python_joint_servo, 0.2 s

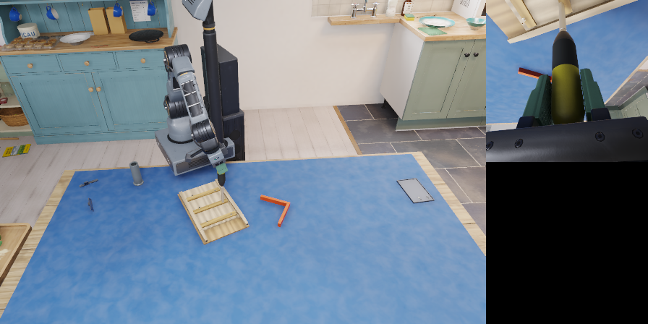R joints -85 20 105 21 55 82, 47 446 214, -28 4 -96, -15 -99 0, 32. Torso joints 475. Base. Camera 454 1475 1085, -35 -71 -61, -89 46 -3
arm.servo_j([-1.478, 0.357, 1.832, 0.367, 0.965, 1.426])
arm.gripper.move(0.032)
torso.move(0.475)
base.move(0.000, 0.000, 0.000)

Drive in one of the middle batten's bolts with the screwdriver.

arm.servo_j([-1.480, 0.364, 1.836, 0.370, 0.955, 1.425])
arm.gripper.move(0.000)
